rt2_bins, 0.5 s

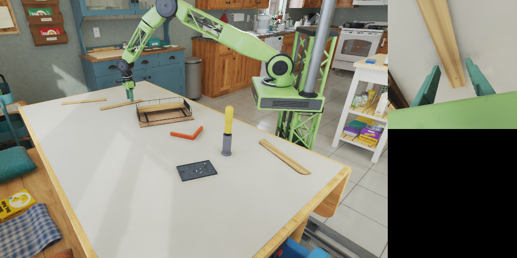R 994 -106 25, 0 -1 -100, 63 -77 1, 56. Base. Camera 377 1371 600, 10 -88 -47, -99 -11 -1

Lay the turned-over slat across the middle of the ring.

0 130 131 129 128 128 128 118 128 128 128
